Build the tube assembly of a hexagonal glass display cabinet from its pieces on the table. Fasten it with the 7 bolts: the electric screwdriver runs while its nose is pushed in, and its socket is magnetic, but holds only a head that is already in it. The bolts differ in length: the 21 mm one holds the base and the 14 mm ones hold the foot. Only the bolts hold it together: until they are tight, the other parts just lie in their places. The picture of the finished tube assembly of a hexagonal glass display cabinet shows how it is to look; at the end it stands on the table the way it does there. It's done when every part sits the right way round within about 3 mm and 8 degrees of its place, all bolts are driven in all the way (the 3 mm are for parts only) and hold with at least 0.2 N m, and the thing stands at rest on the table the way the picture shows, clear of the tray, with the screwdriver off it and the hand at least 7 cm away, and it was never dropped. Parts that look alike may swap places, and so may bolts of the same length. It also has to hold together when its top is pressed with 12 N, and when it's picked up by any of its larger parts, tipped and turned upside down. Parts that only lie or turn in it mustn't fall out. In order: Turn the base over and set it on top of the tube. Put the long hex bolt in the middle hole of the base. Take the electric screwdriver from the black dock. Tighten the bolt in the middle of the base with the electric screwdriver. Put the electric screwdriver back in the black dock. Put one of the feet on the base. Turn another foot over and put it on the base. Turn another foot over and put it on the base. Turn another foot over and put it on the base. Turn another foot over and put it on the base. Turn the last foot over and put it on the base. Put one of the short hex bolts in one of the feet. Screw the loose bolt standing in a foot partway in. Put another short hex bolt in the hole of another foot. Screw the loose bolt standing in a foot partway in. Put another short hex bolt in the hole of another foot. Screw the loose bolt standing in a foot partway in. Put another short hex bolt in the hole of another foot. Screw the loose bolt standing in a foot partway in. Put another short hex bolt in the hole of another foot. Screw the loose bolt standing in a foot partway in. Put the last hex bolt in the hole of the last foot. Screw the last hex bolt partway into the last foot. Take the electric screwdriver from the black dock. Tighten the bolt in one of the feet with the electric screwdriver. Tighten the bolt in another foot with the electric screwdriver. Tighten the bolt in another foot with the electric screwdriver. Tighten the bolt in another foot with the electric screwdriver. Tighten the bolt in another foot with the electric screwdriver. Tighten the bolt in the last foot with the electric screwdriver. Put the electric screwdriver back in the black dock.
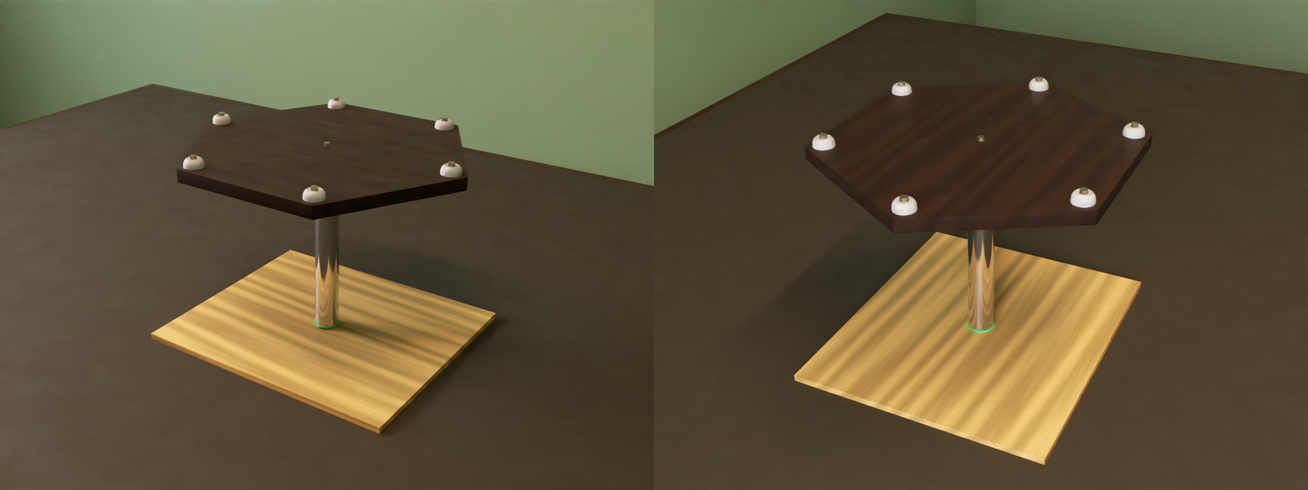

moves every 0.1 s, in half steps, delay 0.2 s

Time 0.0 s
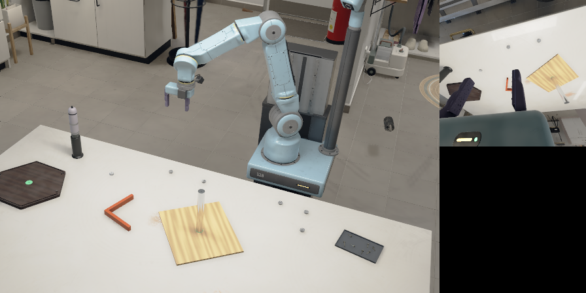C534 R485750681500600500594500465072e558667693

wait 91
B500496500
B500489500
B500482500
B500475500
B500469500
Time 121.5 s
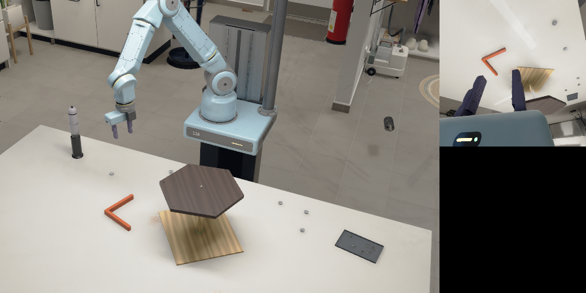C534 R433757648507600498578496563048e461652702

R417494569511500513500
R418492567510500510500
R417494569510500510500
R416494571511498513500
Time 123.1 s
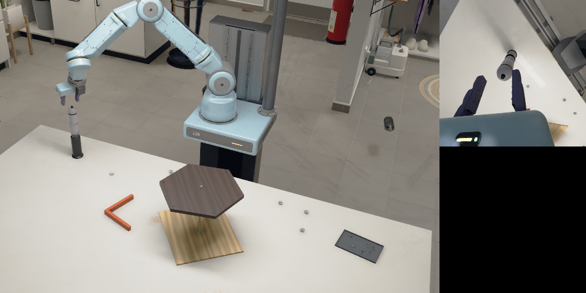C534 R374756699481595524577500563048e446662715

hold
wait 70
R501508498
R501520498
R500536496
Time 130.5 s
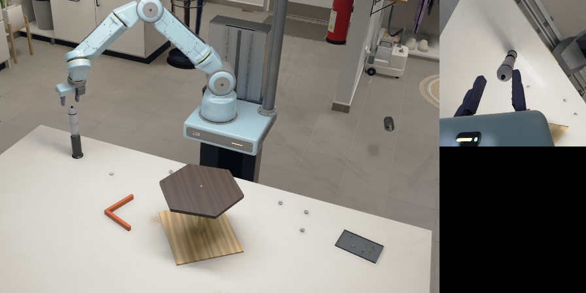C534 R374756699480595524577500564048e446662714

R501548494
R501556494
R500554496498500499500
R499544497
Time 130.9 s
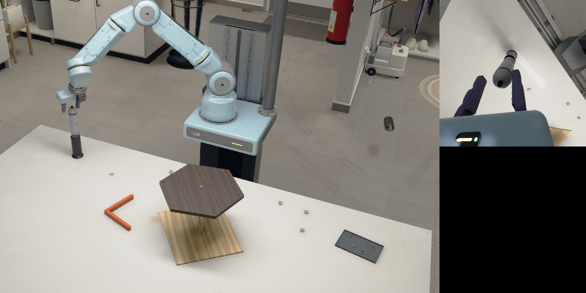C534 R374765697480595524577500564048e443665713

R496536498
R496522498
R498512499
hold
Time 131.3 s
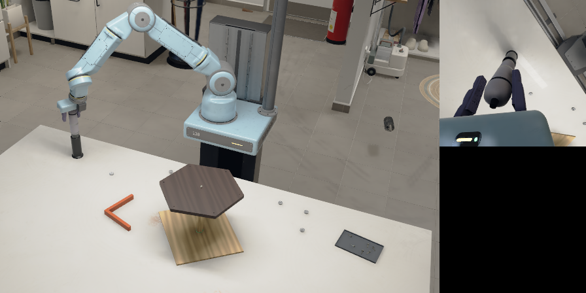C534 R374774697481595523577500563048e439671711

hold
R500500500500500500460
R500500500500500500460
R500500500500500500460
R500500500500500500465
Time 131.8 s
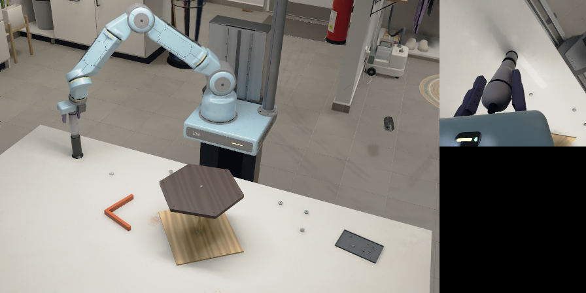C534 R374775697481595523577500564048e439671711

hold
hold
hold
hold
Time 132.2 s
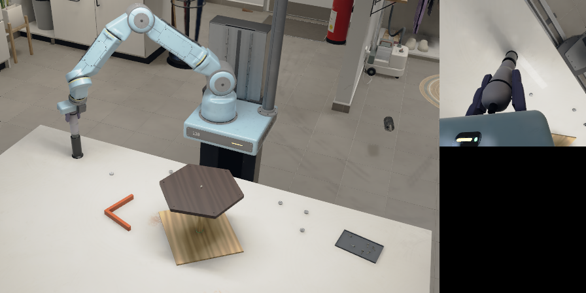C534 R374775697481595523577500563034e439671711

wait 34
R498498499
R498494499
R497486501
R499476502
R500462500498500499500
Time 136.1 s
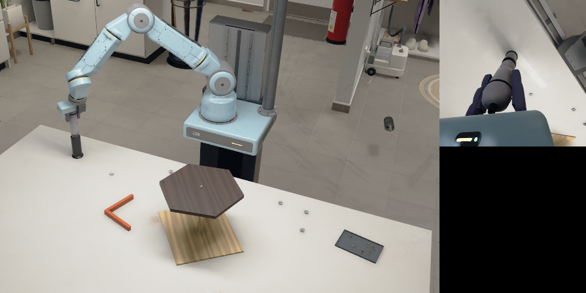C534 R374774697481595523577500564034e438672711

R500450500
R499436502
R501428503
R500426500
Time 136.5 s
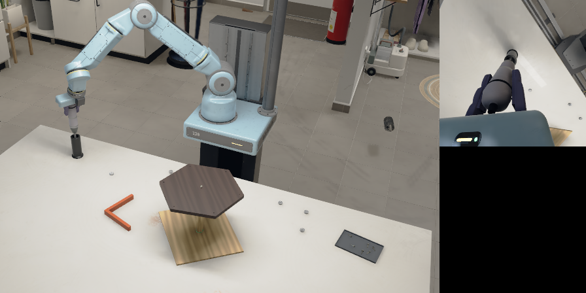C534 R373765697482596523577500564034e441668713

R500432500
R500446500
R500462500
R501476498
